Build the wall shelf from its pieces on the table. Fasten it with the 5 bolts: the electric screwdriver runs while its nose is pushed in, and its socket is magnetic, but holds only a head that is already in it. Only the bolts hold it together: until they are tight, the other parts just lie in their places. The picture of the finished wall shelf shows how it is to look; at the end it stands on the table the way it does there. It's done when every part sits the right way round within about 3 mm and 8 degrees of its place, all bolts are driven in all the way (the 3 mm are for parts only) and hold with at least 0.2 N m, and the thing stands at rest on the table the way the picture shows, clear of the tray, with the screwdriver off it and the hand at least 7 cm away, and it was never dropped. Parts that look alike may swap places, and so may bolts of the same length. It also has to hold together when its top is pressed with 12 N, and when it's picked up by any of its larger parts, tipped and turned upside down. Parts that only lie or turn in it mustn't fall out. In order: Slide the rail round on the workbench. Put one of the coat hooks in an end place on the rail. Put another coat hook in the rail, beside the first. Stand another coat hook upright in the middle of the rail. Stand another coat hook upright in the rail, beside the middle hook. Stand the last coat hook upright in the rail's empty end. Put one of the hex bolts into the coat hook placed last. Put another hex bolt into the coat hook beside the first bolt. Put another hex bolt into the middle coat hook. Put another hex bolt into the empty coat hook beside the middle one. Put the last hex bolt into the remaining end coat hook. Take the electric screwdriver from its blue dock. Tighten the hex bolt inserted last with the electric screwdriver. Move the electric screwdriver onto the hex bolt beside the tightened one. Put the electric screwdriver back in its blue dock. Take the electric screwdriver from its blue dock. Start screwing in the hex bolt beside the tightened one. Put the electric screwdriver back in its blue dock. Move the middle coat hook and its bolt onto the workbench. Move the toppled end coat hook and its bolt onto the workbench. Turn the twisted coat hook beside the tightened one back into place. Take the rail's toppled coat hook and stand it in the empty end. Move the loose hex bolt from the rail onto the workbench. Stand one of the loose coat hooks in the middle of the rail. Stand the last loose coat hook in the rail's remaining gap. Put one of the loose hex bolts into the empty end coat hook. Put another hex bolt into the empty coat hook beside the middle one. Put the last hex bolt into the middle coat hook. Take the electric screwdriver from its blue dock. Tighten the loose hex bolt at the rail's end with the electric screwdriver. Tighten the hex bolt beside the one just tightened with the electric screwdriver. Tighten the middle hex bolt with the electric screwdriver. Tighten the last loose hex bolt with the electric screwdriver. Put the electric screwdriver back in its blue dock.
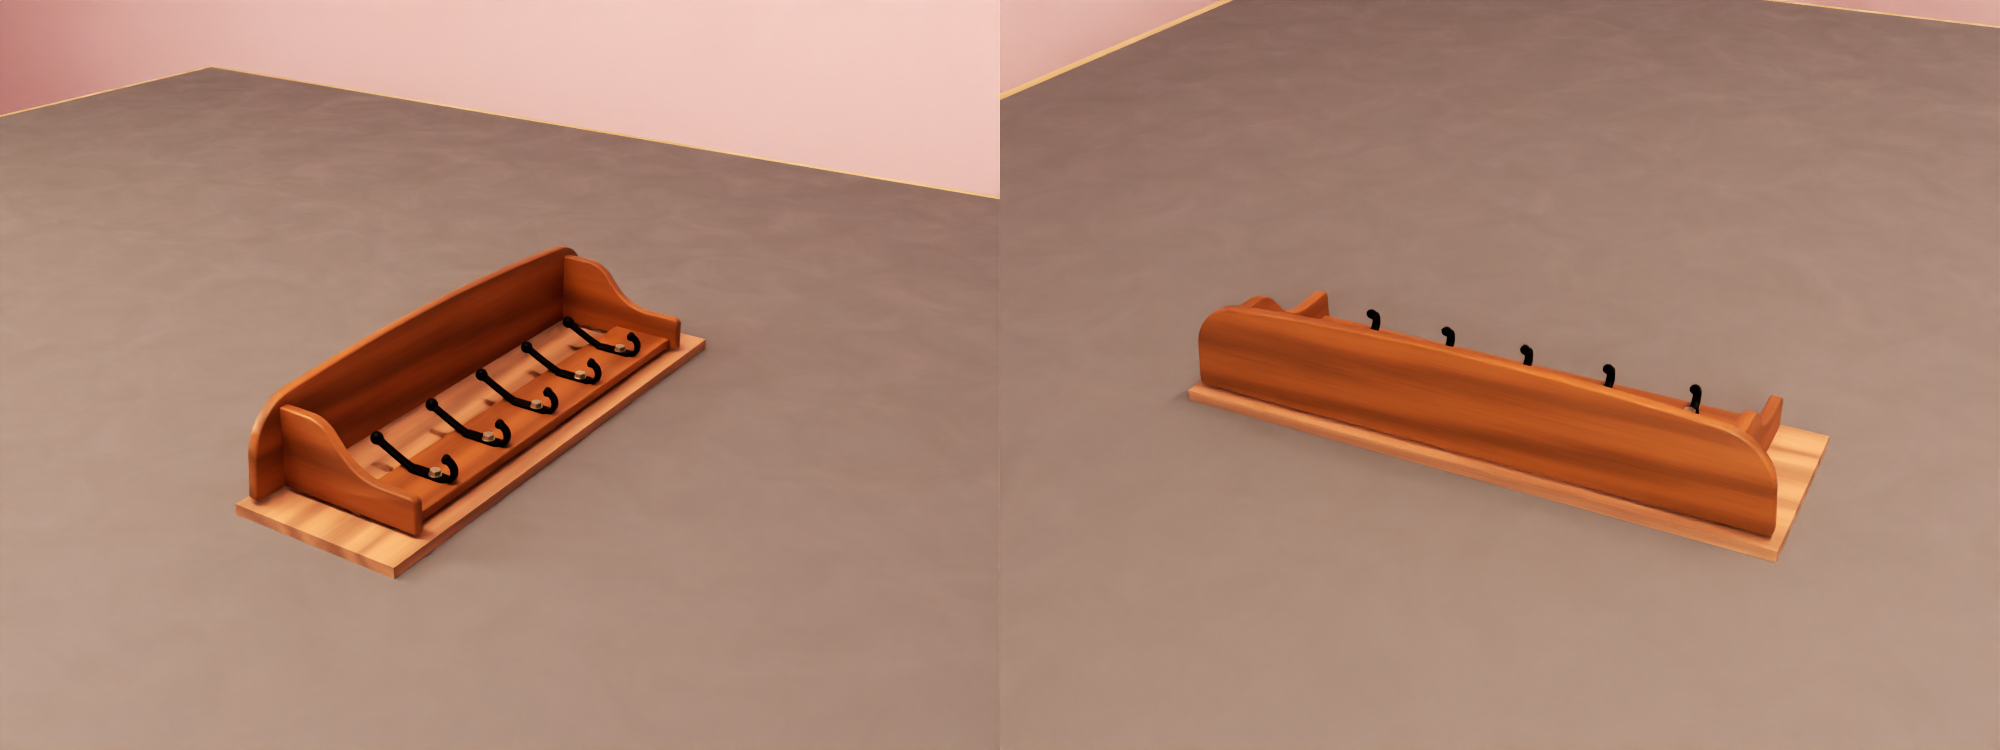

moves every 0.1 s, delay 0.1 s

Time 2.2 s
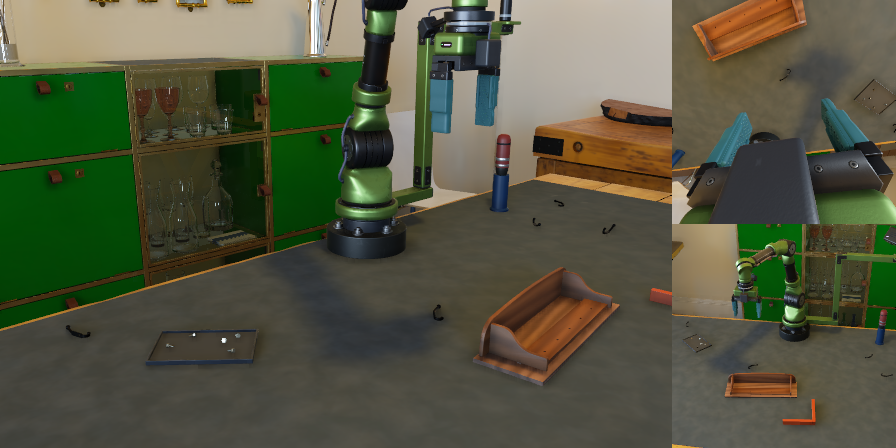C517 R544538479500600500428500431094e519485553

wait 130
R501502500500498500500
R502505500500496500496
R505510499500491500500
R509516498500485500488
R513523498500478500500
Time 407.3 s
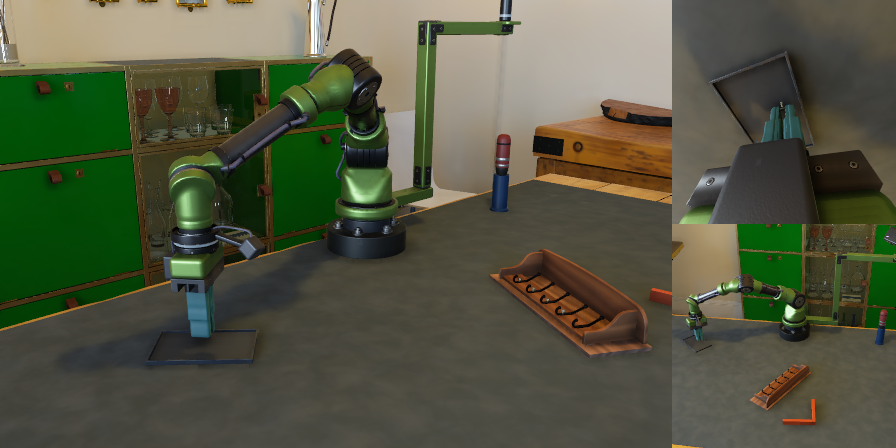C517 R449610459502600500509500600007e504522504

R525489491499498494500
R533491490499498492500
R540494489499498490500
R545496487499497488500
R548497488500497487500
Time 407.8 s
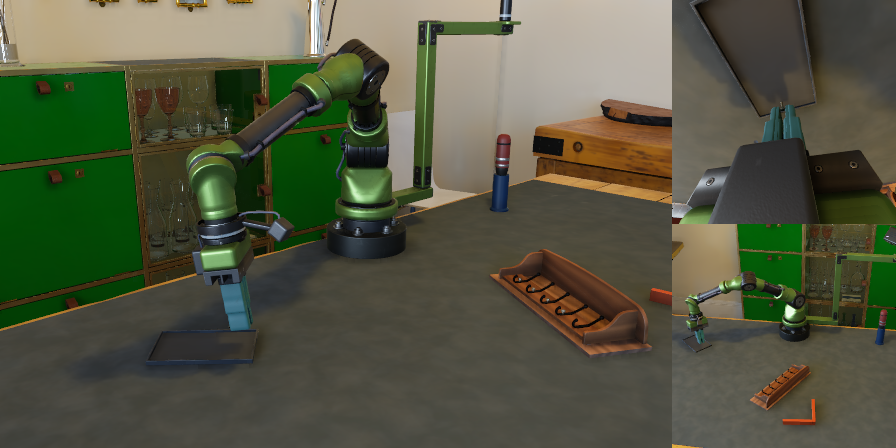C517 R467605454517599499505500600007e507518506

R549497490500497487500
R550497491499496487500
R550497492500496487500
R550497494500497487500
R550498496500497487500
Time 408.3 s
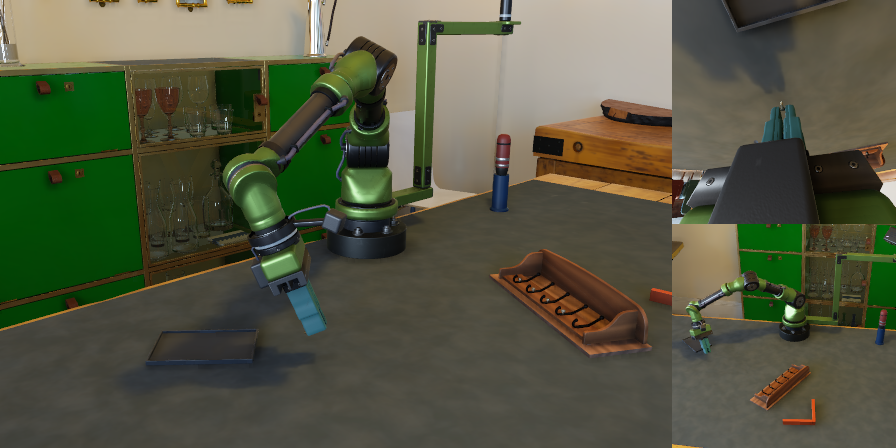C517 R495604449540592501498499600007e510517507

R550498497500497487500
R549498497500497487500
R550497499500497487500
R550497502501496487500
R549497504501496487500
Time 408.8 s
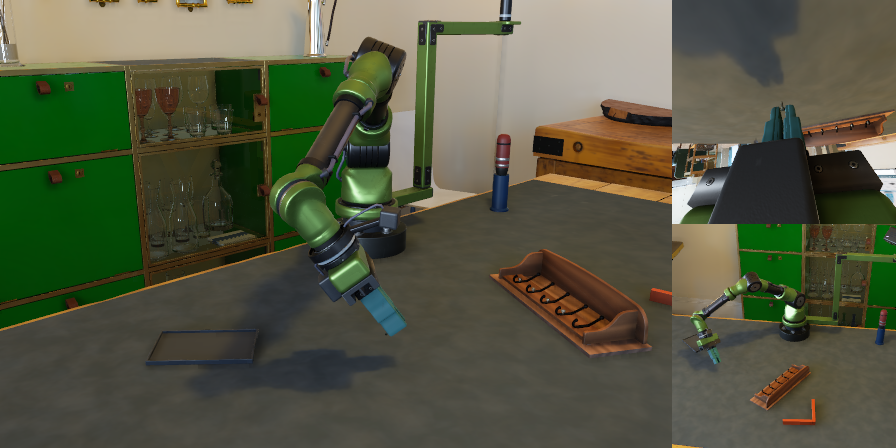C517 R523602449561579505492500600007e514516507

R549497504501497487500e512503498
R550497505501497487500
R550498507502497487500
R548499509502497488500
R548499511501496488500
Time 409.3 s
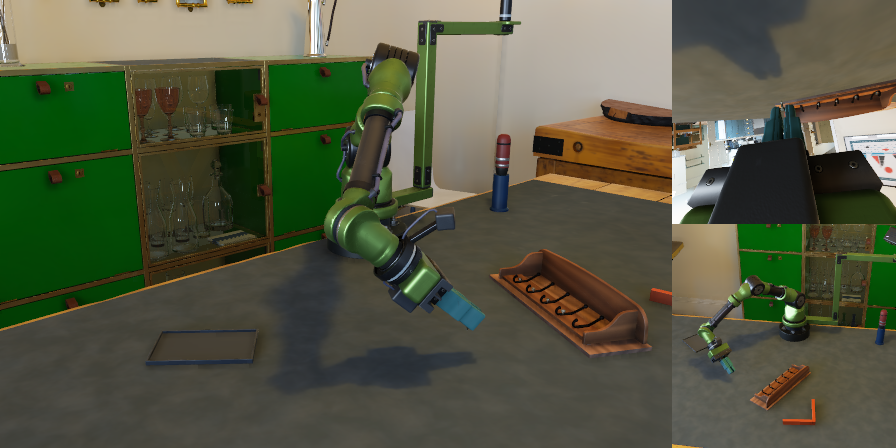C517 R550601452578561512486499599007e520518506

R548498513501496487500
R547497515502497487500
R546497515502497488500
R544499516502497489500
R539501515502497490500
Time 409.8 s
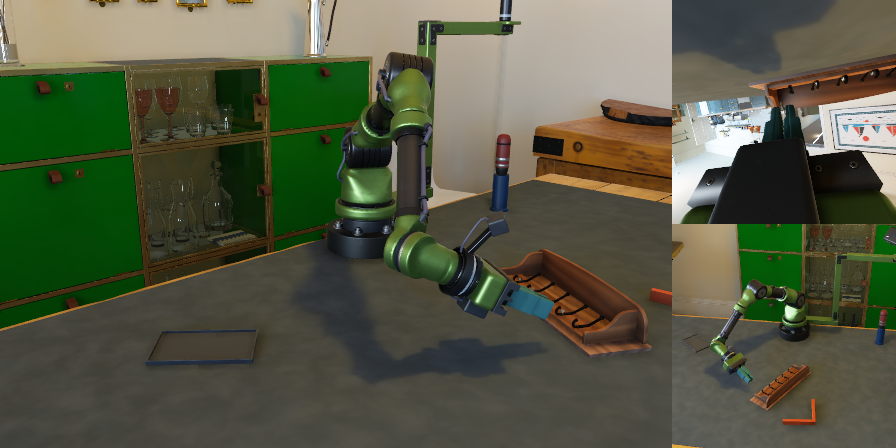C517 R577600460589541519479500598007e526521505

R532503512502498492500
R524505508502499494500
R516505506501499496500
R509505504500499497500
R504504501
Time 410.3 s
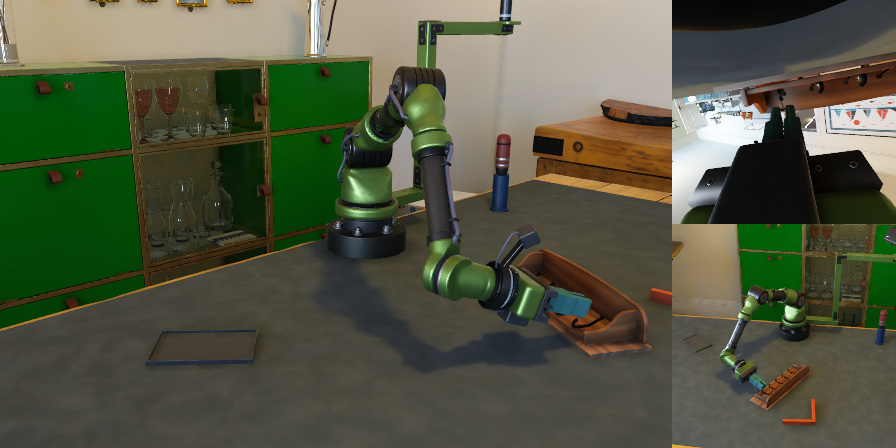C517 R591602466593529523476500597007e530526504

R500503500
hold
hold
R500500500
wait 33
R501501500
R501502500
R500503500
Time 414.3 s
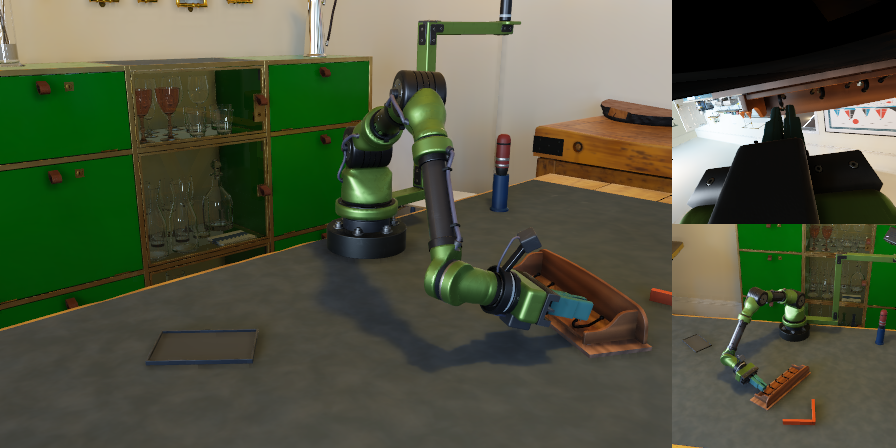C517 R591603466593528523475500597007e530527503

R500503500
R500503500
R500502500
R500501500
hold
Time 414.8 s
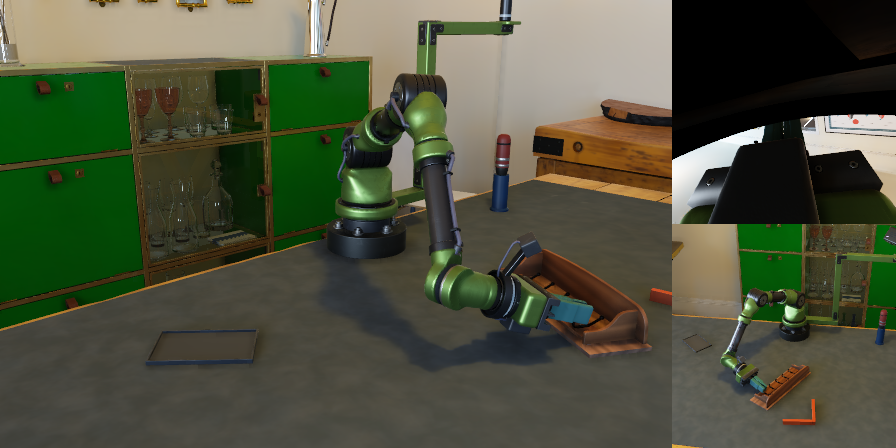C517 R592605466593528524475500597007e530529502

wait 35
R500500500502500501500
R500501500
R500502500501500501500
R500503500
R500502500498500500500
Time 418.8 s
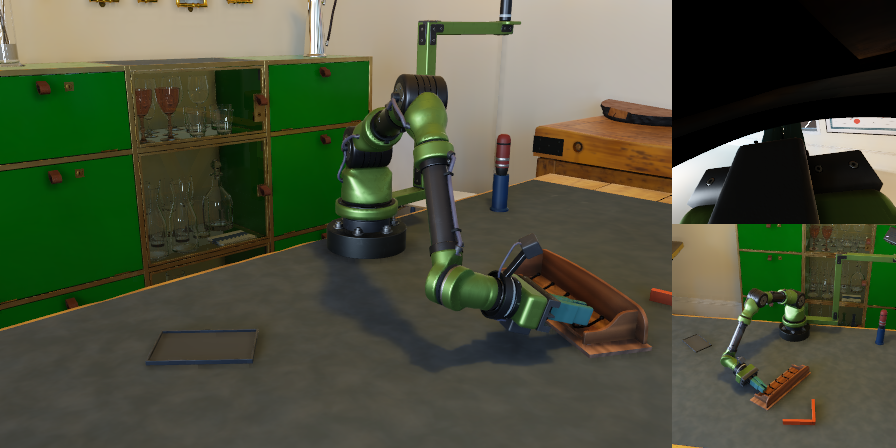C517 R591605466593529524476498597007e531529502

R500501500
R500501500499500500500
hold
hold
hold
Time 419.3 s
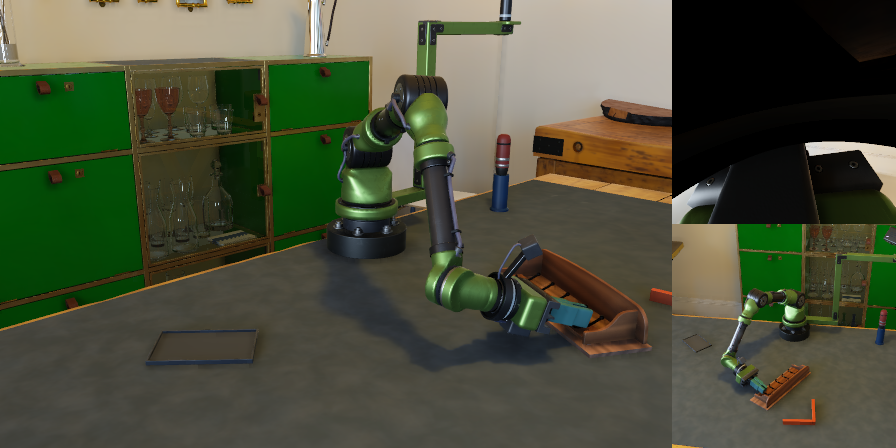C517 R592606466593530524475500597007e531529502

hold
hold
Re492499498
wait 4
R500501499
R500502500
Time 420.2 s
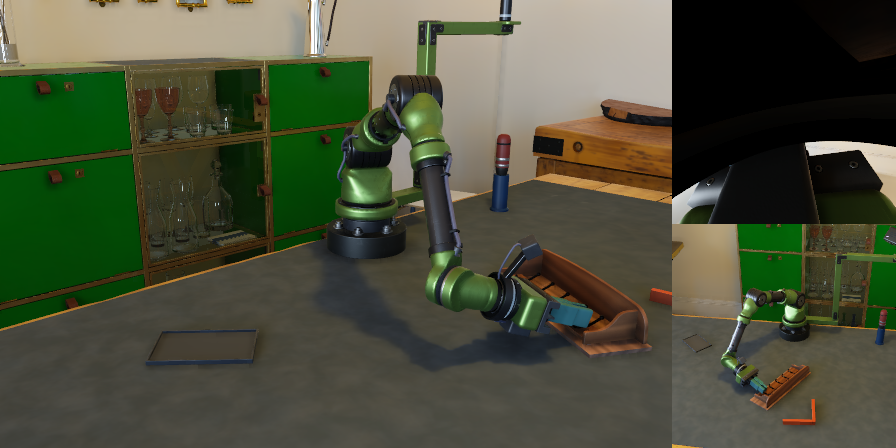C517 R592606466593530524475500597007e529529502

R500502500
hold
hold
hold
hold
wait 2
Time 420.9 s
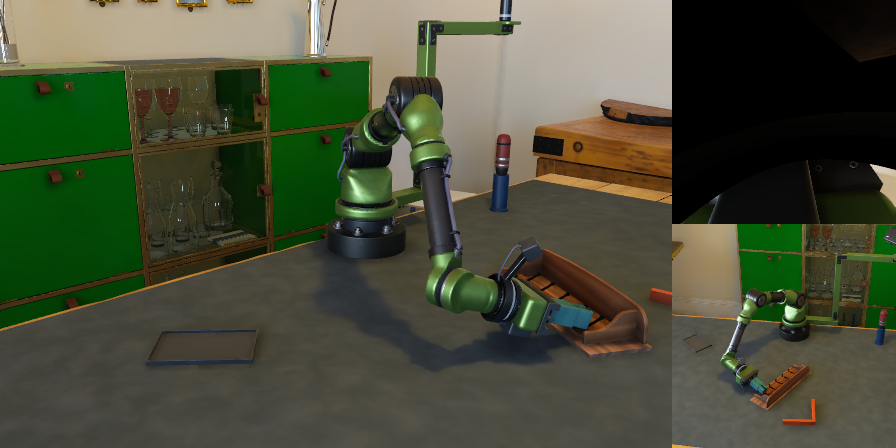C517 R592606466593529524475500597007e529529502

hold
hold
R500501500500500500517
hold
hold
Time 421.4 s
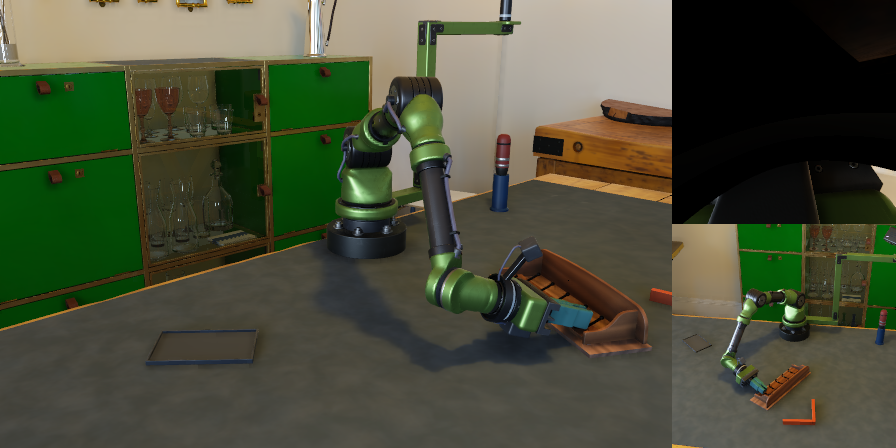C517 R592606466593529524475500597007e529530502

hold
hold
hold
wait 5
Re495499499
hold
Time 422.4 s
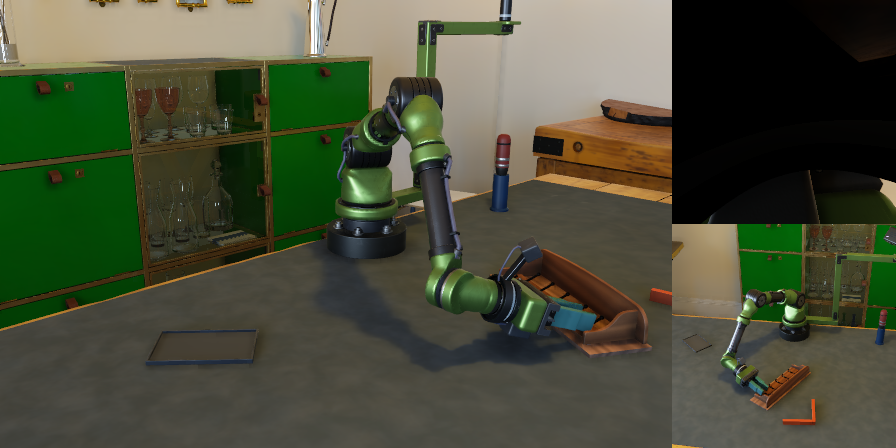C517 R592607466593529524475500597024e529530502

hold
hold
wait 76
R500498500
R500496500
R500492500
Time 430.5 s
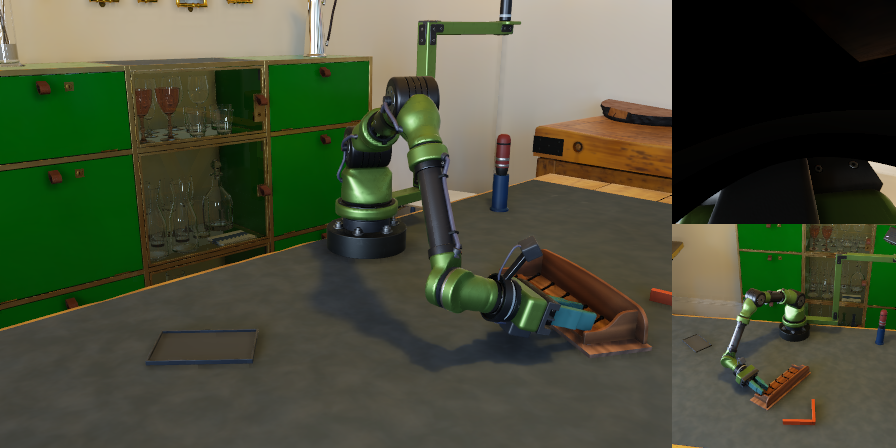C517 R592606466593529524475500597024e528529501

R500487500
R502482503499498502500
R503478506499497504500
R506475511498494507500
R508473516497491510500
